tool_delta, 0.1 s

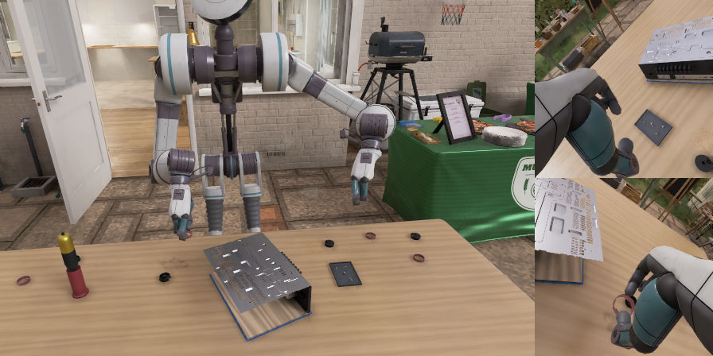R -281 665 995, 0 100 0, -4 0 -100, 16, tips 24 33 133, 26 83 135, 8 56 78. L 291 547 1010, 0 100 0, 30 0 95, 28, tips 24 -24 133, 25 -92 135, 9 -55 93. Base. Camera 782, 0 42 91, 100 1 0

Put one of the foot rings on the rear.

R539531479500500501485t500507498i501493498m500500500 L500500500500500500501t500501499i500500500m500500500 B500500500
